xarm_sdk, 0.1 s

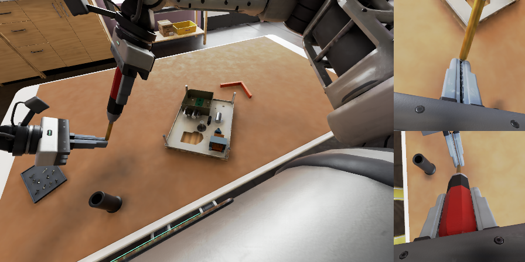R 418 23 1039, -6 57 -82, 100 10 -1, 31. L 407 131 909, 6 -72 -69, -100 -9 1, 2. Base. Head -25 54. Camera 106 -31 1249, 53 -25 -81, -42 -91 0
right.set_servo_cartesian([417.5, 23.3, 1038.5, -179.5, -35.1, 95.3])
right.set_gripper_position(238)
left.set_servo_cartesian([407.4, 130.8, 909.4, 179.3, -46.2, -84.1])
left.set_gripper_position(13)
base.move(0.0, 0.0, 0.0)
head.move(-25.1, 54.1)

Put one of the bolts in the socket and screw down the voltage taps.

right.set_servo_cartesian([416.4, 24.8, 1036.3, -179.5, -35.3, 95.3])
right.set_gripper_position(2)
left.set_servo_cartesian([407.5, 126.4, 915.3, 179.7, -47.0, -84.6])
left.set_gripper_position(3)
base.move(0.1, 0.0, 0.0)
head.move(-24.9, 54.1)
